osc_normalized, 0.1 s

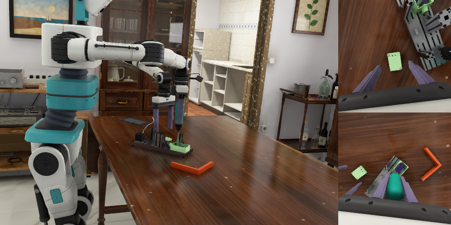R 508 17 919, 1 0 -100, 1 -100 0, 37. L 456 222 825, 5 -4 -100, -72 -69 -1, 95. Base. Camera 319 -1540 1292, 9 97 -21, 99 -8 7

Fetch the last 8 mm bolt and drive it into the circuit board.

[0.000, 0.000, 0.000, 0.000, 0.000, 0.000, 0.99, 0.000, 0.000, 0.000, 0.000, 0.000, 0.000, -0.48, 0.000, 0.000, 0.000]
